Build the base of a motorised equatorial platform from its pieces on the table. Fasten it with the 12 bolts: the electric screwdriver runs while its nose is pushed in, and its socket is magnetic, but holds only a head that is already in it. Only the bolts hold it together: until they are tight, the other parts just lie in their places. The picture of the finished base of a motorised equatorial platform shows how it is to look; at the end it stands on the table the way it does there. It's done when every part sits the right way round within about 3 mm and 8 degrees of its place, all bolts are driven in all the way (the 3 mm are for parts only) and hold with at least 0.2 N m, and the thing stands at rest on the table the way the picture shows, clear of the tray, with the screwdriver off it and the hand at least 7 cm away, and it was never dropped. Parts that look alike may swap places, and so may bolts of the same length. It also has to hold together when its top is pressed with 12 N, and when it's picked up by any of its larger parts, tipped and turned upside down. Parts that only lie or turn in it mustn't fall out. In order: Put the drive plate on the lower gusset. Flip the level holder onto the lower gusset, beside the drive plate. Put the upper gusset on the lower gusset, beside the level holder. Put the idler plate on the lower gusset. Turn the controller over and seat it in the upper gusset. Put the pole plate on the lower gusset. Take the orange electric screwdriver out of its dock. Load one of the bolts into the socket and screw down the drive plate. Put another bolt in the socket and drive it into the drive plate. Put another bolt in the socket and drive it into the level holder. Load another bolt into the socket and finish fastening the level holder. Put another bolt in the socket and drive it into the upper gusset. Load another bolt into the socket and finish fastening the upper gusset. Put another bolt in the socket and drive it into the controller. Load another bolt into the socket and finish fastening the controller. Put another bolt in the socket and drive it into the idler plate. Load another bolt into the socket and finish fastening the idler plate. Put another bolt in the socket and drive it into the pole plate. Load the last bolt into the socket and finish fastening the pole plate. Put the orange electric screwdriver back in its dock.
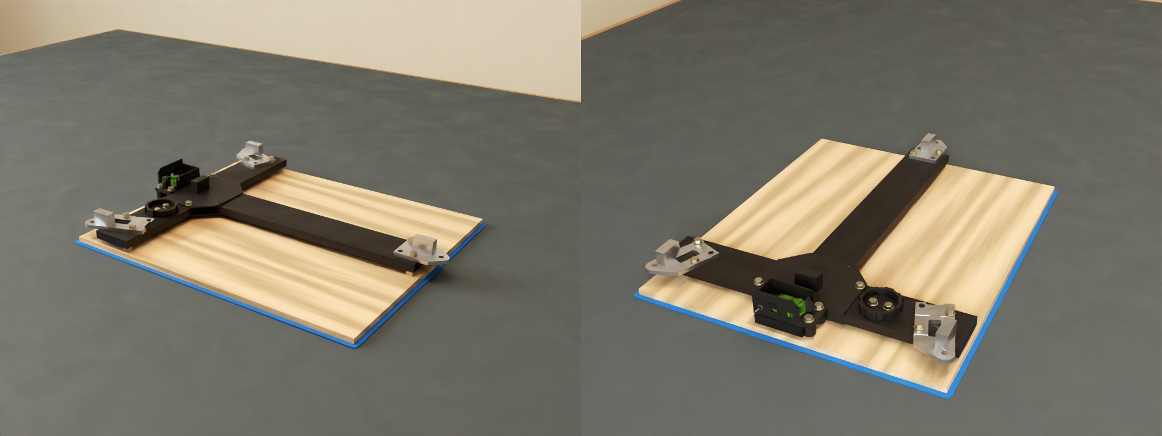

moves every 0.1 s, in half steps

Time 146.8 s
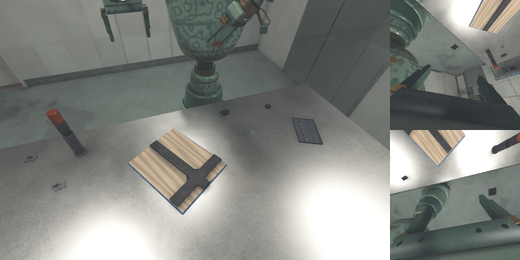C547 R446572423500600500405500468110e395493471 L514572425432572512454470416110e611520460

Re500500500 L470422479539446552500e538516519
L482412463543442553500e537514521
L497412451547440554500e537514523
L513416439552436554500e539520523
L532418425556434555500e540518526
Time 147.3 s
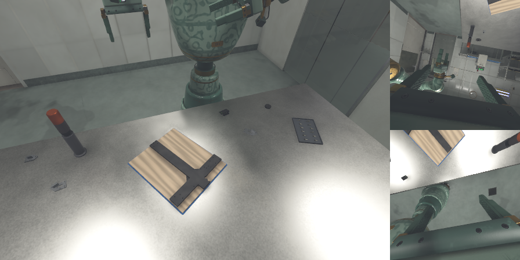C547 R445572423500600500405500468110e395493471 L513549412406530486517507402110e621524465

L554428417560434554500
L574442414563432556500
L591462415566430555500
L610484417571430556500
L621506426572432553500e535512536
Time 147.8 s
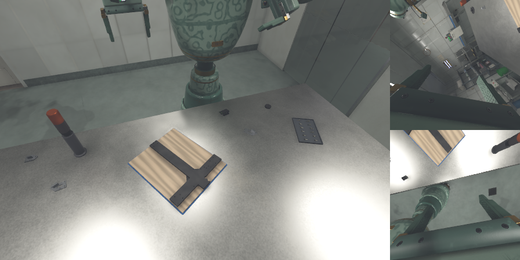C547 R446572423500600500405500468110e395493471 L538539389422508438546576453110e631528474

L629530441574432553500
L636554459578430552500
L634570483579434549500
L625580504576436546500e529508538
L616586525578436543500e527516538
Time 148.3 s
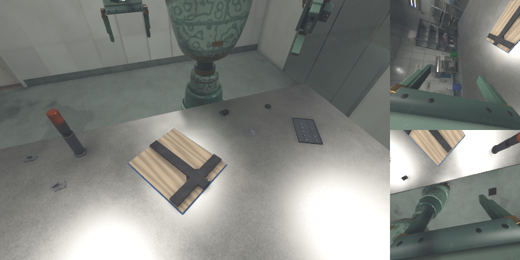C547 R446572423500600500405500468110e395493471 L572557384461538416505592540110e640531485

L608586546577438539500e522512537
L598578563573440534500e520506534
L587570576570442529500e517506531
L573554580564446522500e513504525
L564536582560450517500e510502520
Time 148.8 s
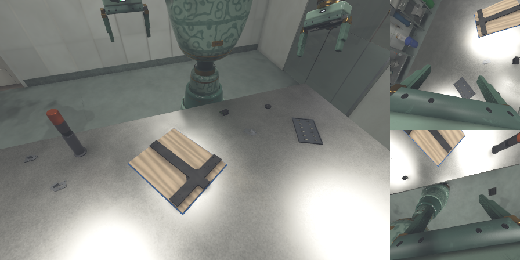C547 R446571423500600500405500468110e395493471 L596575403485579441450545574110e645533494

L553524581553456513500e509502516
L547512576548462508500e506500515
L542502572543468505500e506500513
L539496568538472502500e505500511
L536494565533476499500e505502511
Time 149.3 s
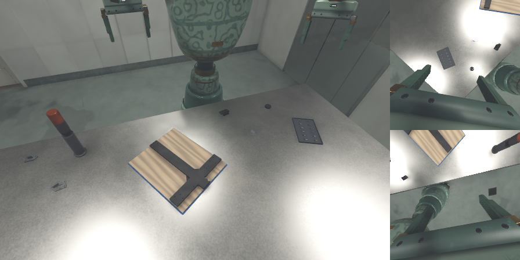C547 R446572423500600500405500468110e395493471 L608577423493596473425513565110e647534499

L534488557529480499500e505500509
L530486550526482497500e502500508
L526486545522486496500e502500508
L525486539518490497500e502498508
L521490534516492498500e502502506
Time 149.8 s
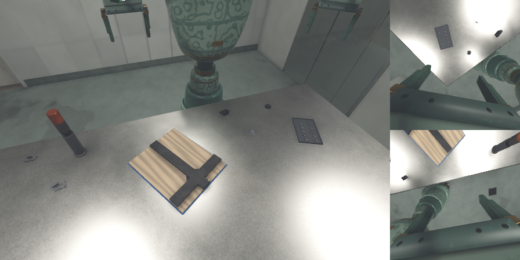C547 R446571423500600500405500468110e395493471 L615573436497600493417502555110e649535503

L519488526512492497500
L516490521509494495500e501500504
L512490515508496498500
L507494511504498499500
L504496507
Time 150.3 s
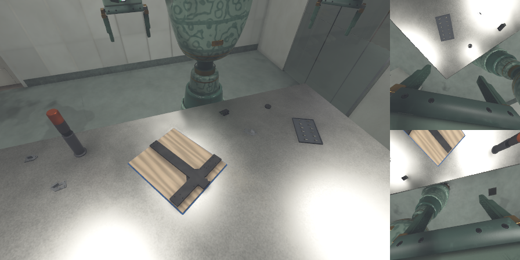C547 R446572423500600500405500468110e395492470 L619571440499600499415500552110e649534504

L503498503502500499500
hold
hold
hold
hold
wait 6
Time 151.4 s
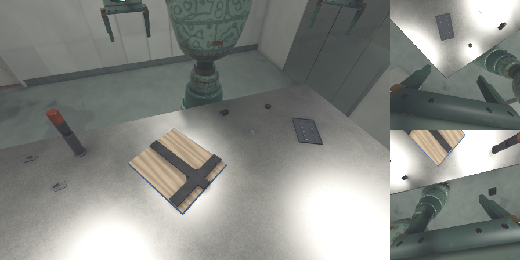C547 R446571423500600500405500468110e395492470 L619571440499600500415500552110e649534504

R506500500501504496500
R516500500501508489500
R527502501500512484500e495512505
R537500500500518477500e495512505
R548496500504524470500e490518503
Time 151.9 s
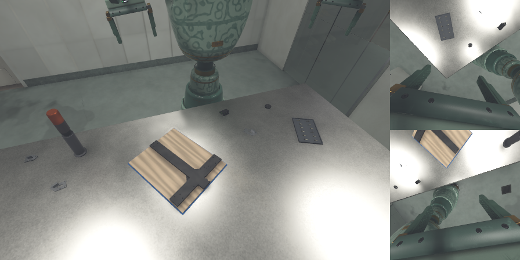C547 R453571423515599500403514480110e394495471 L619571440499600500415500552110e649534504

R557492497507528463500e488524501
R566488493508534459500e487528499
R575478488512540451500e485532498
R581466485517544446500e483536498
R583456478521550440500e482540496
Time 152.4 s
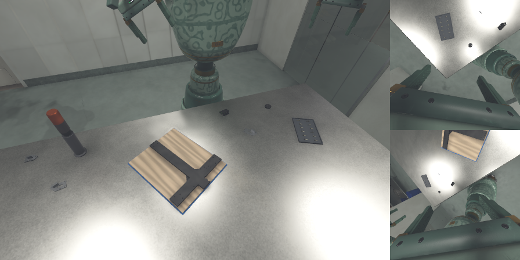C547 R473565419556583497419555519110e390503470 L619571440499600500415500552110e649534504

R581444470528554436500
R576430461536558432500e485548492
R569420450543560428500
R559414441552562424500
R541414431562562421500
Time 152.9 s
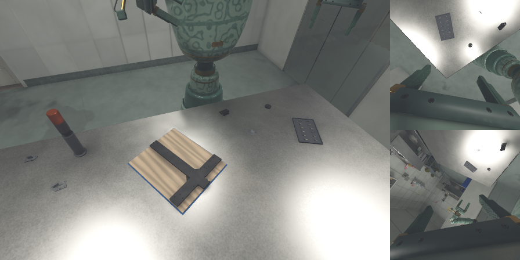C547 R490545406591537479491566575110e387516467 L619571440499600500415500552110e649534504

R525420423570560421500
R510430414576556422500
R500446409585554421500
R492470407591552422500
R488496410596550425500
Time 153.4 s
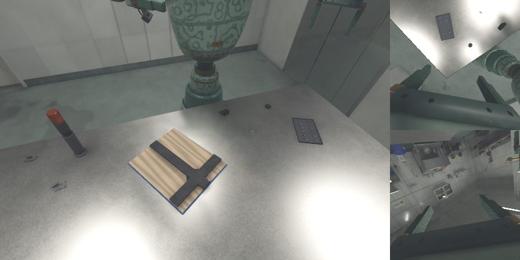C547 R490532382583501444555476580110e388529459 L619571440499600500415500552110e649534504

R489522420599546428500
R494548431602544433500e523542454
R500568446602542441500
R503584464602542450500e529526453
R506596482601542458500
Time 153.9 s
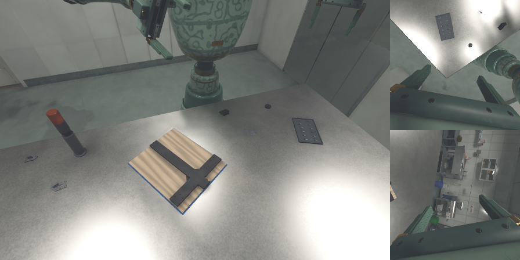C547 R490550368560528425534406493110e394540447 L619571440499600500415500552110e649534504

R504592499595542468500e532514456
R499590513589544478500
R494578524584544488500
R488568532579544495500e531496463
R483552538571542502500
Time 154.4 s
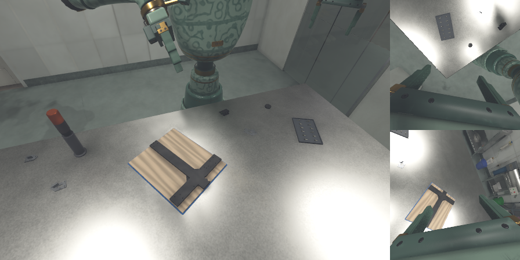C547 R489572374539574446500441419110e403542436 L619571440500600500415500552110e649534504

R480538541562538506500
R478524543555534510500
R480512541549530514500
R481504536543526515500e528490474
R480496534535522515500
